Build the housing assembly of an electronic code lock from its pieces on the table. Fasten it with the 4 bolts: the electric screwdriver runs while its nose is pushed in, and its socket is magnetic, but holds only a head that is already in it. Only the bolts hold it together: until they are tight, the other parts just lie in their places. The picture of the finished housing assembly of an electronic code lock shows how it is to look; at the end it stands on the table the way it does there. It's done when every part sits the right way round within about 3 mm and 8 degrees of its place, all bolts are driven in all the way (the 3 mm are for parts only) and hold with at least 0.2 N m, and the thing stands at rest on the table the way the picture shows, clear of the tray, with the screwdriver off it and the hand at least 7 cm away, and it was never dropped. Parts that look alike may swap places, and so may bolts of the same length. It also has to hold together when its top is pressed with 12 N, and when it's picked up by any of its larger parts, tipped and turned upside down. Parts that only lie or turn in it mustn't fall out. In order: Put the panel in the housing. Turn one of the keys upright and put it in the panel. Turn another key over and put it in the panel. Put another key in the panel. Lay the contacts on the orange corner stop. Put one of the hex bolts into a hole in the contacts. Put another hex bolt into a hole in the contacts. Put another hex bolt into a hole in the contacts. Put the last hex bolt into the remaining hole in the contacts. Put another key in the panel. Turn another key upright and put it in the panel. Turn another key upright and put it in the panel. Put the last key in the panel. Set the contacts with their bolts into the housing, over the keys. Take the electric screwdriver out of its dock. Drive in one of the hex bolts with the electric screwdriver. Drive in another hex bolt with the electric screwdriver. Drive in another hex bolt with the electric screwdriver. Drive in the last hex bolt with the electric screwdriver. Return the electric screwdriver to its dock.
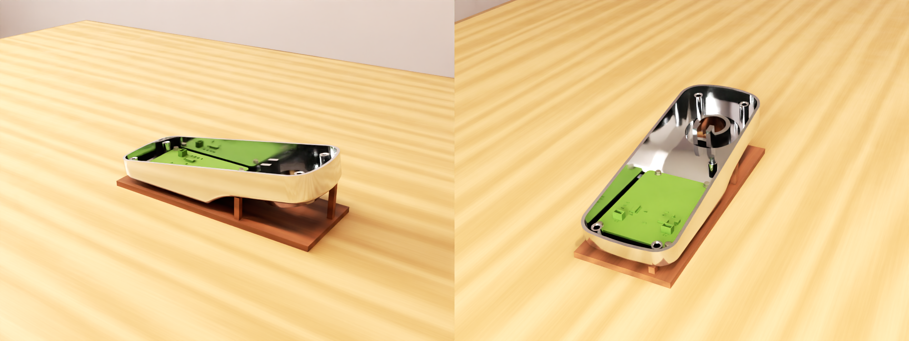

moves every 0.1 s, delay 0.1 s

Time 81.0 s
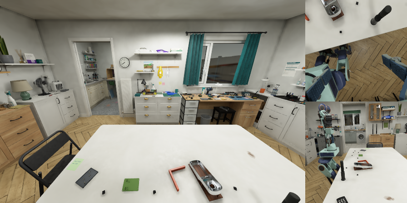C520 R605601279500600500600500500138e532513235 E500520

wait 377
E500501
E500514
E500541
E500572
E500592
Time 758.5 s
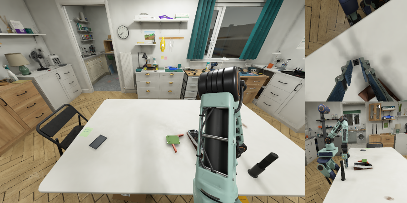C533 R588674318499600500405499531025e542530313 E501533

hold
hold
R500500500500501500485
hold
R500500500500500500500
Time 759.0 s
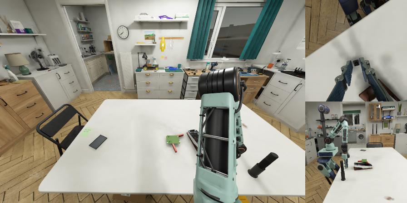C533 R589675318499600500405499532021e542530313 E501533

hold
hold
R500500500500500500495
R500500500500500500504
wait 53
R500499501
R500495501500499500500
R500489504500497500500
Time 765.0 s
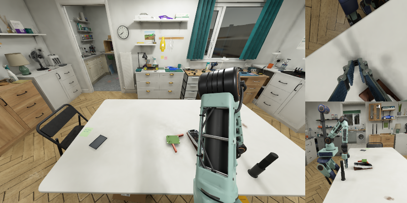C533 R589674319499600500405499532015e542530313 E501533

R500480509500492500500
R500471516500485500500
R499465525500478500500
R498466532500471500500
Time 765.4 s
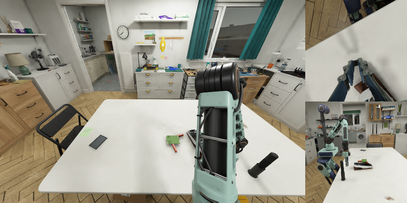C533 R589666322499600500402499519015e537526309 E501533

R497472537500466500500
R496480542500461500500
R497488545500459500500
R497494547500458500500
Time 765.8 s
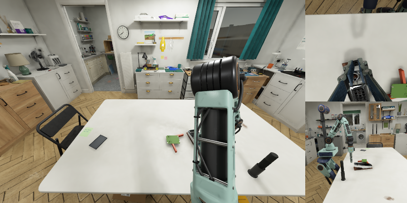C533 R587654338500600500405500470015e533523306 E501533

R497498550501457500500
R497502550501456500500
R497506549501457500500
R497510548502457500500
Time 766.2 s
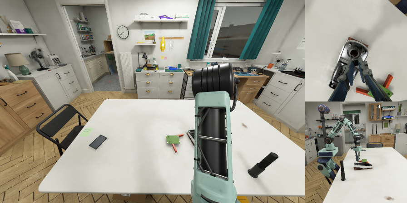C533 R586652359500600499442499419015e536528312 E501533

R498515547502458500500
R499520542501463500500
R498523534501471500500
R498523523502481500500
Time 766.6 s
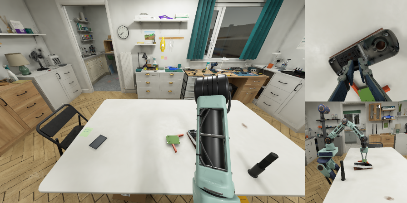C533 R585659378500600499499499400015e542539321 E501533

R498521511502490500500
R499518503
R500512501
R500507500
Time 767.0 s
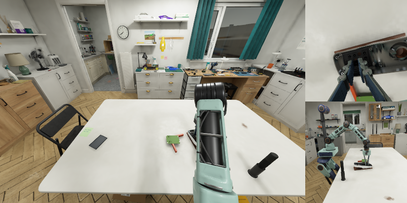C533 R584668384500600500518500402015e545545325 E501533

R500503500
hold
hold
hold
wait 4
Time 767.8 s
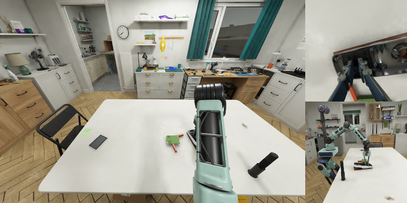C533 R584669385500600501518501402015e546546326 E501533

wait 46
R500501500
R500503500
R500504500
R500504500
R500503500
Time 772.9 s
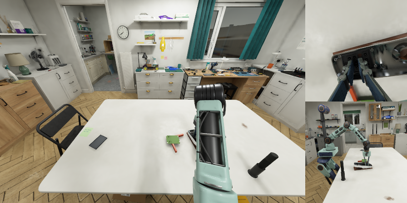C533 R584671384500600501518501402015e546547326 E501533

R499503500
hold
R500501500500500500515
R500500500500500500505
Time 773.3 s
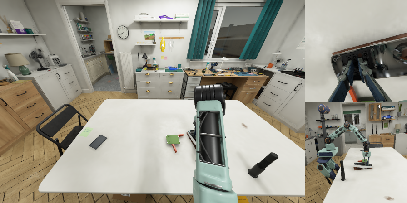C533 R584672384500600501518501402015e546548327 E501533

hold
hold
hold
hold
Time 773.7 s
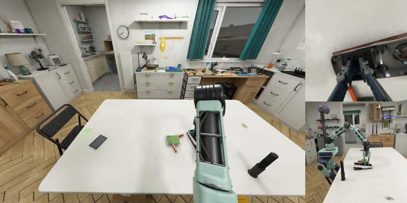C533 R584672384500600501518501402020e546548327 E501533

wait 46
R500497500
R500492500
R499486500
R498483500500499500492
R493483500500495500500
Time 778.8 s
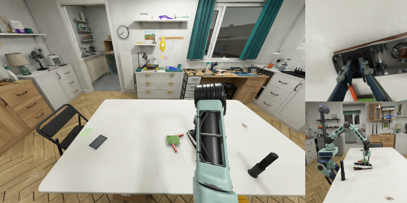C533 R584668385500600501518501402020e545546325 E501533

R485485499500489500500
R474489498499482500500
R466494498499476500500
R459499497499470500500
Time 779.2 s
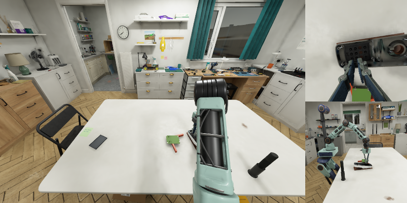C533 R578662384499600501533501406012e542540322 E501533

R455499497500467500500
R452499497500466500500
R452499496500466500500
R454499497499467500500
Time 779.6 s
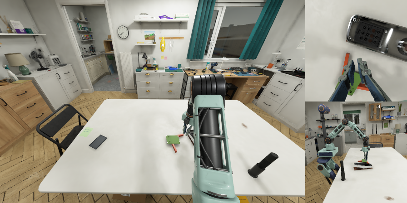C533 R559661383500600500572500431012e536535319 E501533

R457500497499468500500
R457501498500469501500
R458503498500470501500
R467506499500476500500
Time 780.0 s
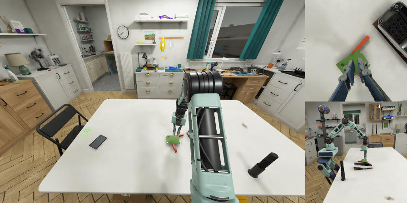C533 R540661382500600500596500473012e531533317 E501533

R477510499500484500500
R488510499500492501500
R496508499
R500505500
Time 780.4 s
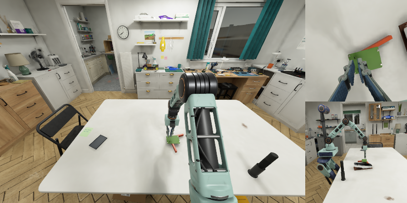C533 R529665381500600500600500499012e529534318 E501533

R500502500500500500500
hold
hold
hold
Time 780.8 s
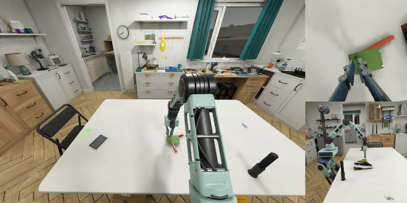C533 R529666381499600500600501500012e529535319 E501533

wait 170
R499502501
R499505501
R499508501
R500510501
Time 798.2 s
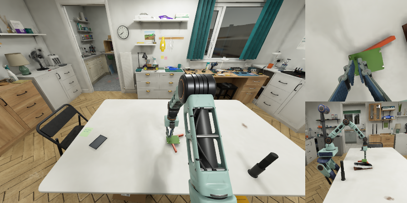C533 R529667381499600500600501500012e529535319 E501533

R500508500
R500505500
R500503500
R500501500
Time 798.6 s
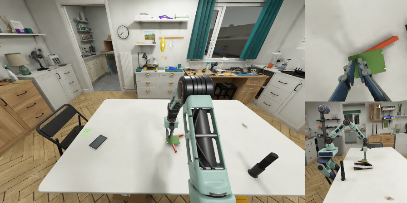C533 R529670382499600499600501500012e528537321 E501533

hold
hold
R500500500500500500488
hold
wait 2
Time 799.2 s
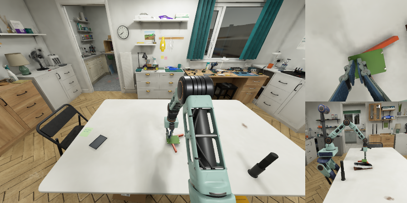C533 R529670381499600500600501500005e528537321 E501533

hold
hold
hold
hold
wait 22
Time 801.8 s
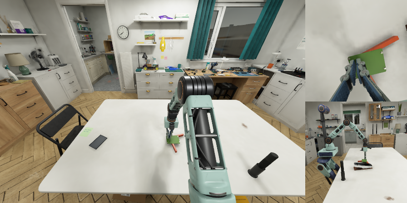C533 R529670381499600500600501500005e528537321 E501533

hold
hold
hold
hold
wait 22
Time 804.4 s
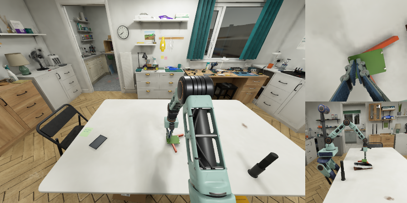C533 R529670381499600500600501500005e528537321 E501533

hold
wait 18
R500497500
R501494500
R503489500500502500500
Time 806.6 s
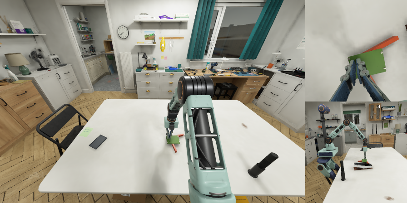C533 R529670381499600500600501500005e528537321 E501533

R507484501500505500500
R516480503500511500500
R526479505499519500500
R538479507499526500500
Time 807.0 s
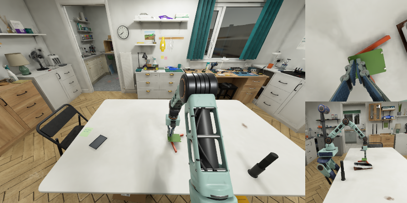C533 R532664382500600500600500491005e529534318 E501533

R545483508500530500500
R549488508500532500500
R551494508500534500500
R553499509500536499500
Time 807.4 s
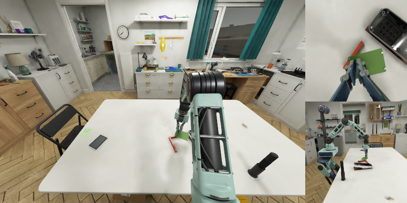C533 R550656385499600499587501450005e534533317 E501533

R555501509500537499500
R553503508500535500500
R548505507501532500500
R540507506501528499500
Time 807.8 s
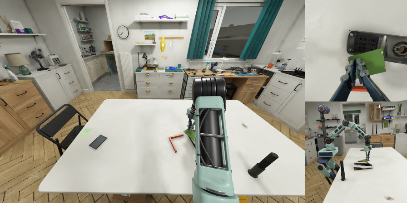C533 R573656389499600499549500413005e541540322 E501533

R528510504500520499500
R517514503500512499500
R507516502500505500500
R501516500
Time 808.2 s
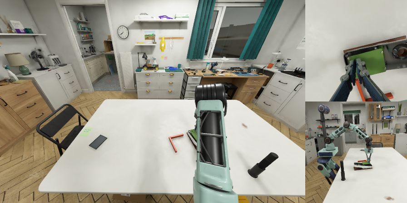C533 R586661391499600499519500402005e546547326 E501533

R499515499
R499510500
R500506500
hold
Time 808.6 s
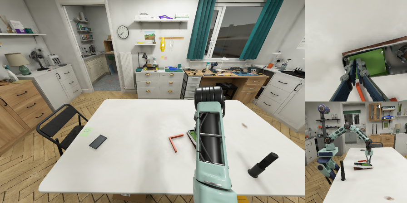C533 R586667391499600499518500402005e547550328 E501533

hold
hold
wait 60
R500503501
R500506502500501499500
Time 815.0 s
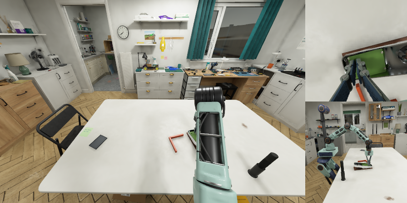C533 R587667391499600500518500402005e547551328 E501533

R500506501
hold
hold
hold
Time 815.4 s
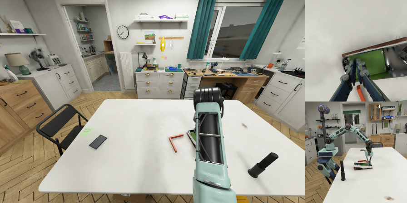C533 R587669391500600500517500401005e547552329 E501533

hold
hold
hold
hold
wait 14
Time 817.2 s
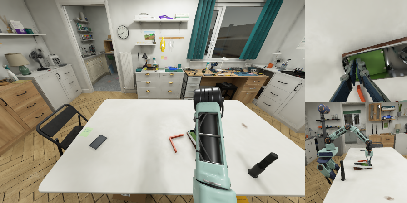C533 R587669391500600500517500402005e547552329 E501533

hold
hold
hold
hold
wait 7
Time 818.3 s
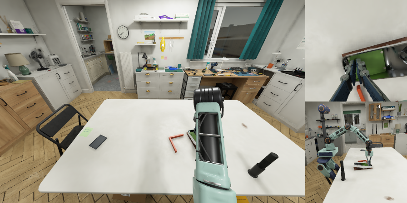C533 R587669391500600500517500402005e547552329 E501533

hold
hold
hold
hold
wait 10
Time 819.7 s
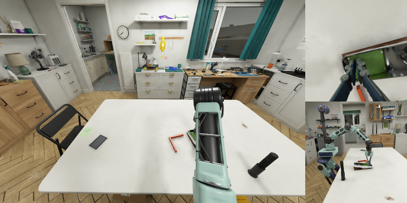C533 R587669391500600500517500402005e547552329 E501533

hold
hold
hold
hold
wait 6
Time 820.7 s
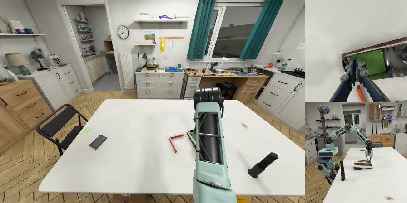C533 R587669391500600500517500402005e547552329 E501533

hold
hold
hold
hold
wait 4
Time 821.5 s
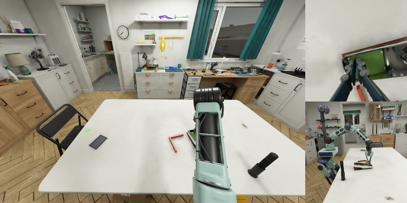C533 R587669391500600500517500402005e547552329 E501533

hold
hold
hold
hold
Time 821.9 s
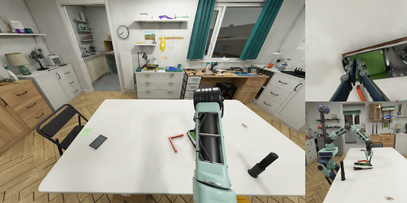C533 R587669391500600500517500402005e547552329 E501533

hold
hold
hold
hold
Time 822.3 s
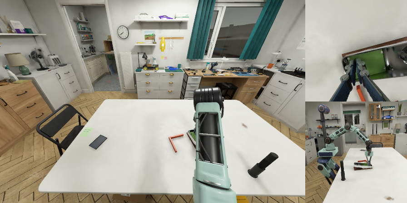C533 R587669391500600500517500402005e547552329 E501533

hold
hold
hold
hold
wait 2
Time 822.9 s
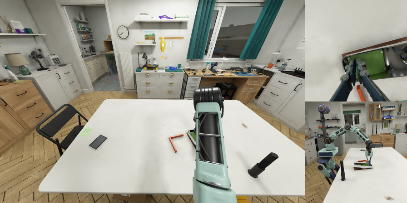C533 R587669391500600500517500402005e547552329 E501533

hold
hold
hold
hold
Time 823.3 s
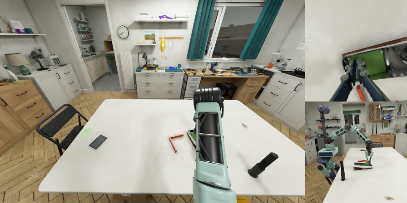C533 R587669391500600500517500402005e547552329 E501533

hold
hold
hold
hold
hold
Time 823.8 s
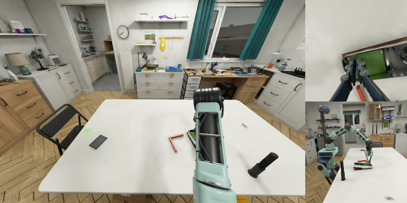C533 R587669391500600500517500402005e547552329 E501533

hold
hold
hold
hold
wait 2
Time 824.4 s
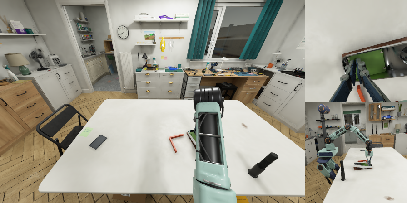C533 R587669391500600500517500402005e547552329 E501533

hold
hold
hold
hold
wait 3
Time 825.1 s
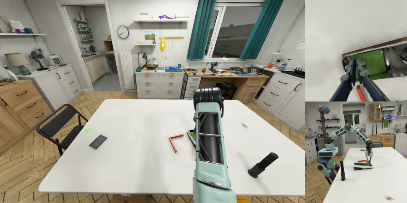C533 R587669391500600500517500402005e547552329 E501533

hold
hold
hold
hold
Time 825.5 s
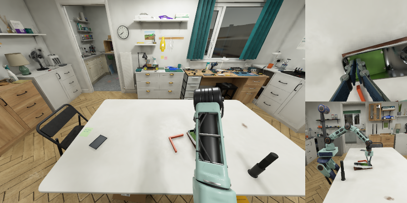C533 R587669391500600500517500402005e547552329 E501533

hold
hold
hold
hold
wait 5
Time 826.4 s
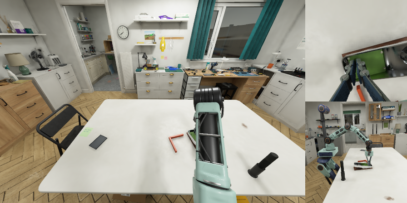C533 R587669391500600500517500402005e547552329 E501533

hold
hold
hold
hold
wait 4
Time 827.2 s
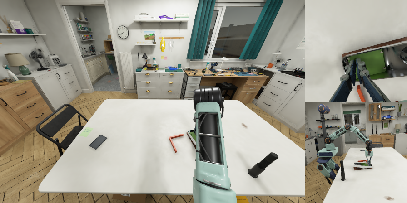C533 R587669391500600500517500402005e547552329 E501533

hold
hold
hold
hold
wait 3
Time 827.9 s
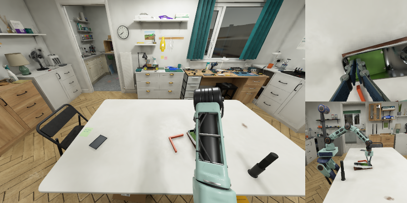C533 R587669391500600500517500402005e547552329 E501533

hold
hold
hold
hold
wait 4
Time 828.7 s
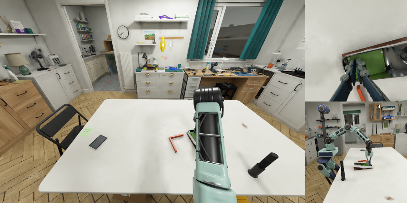C533 R587669391500600500517500402005e547552329 E501533

hold
hold
hold
hold
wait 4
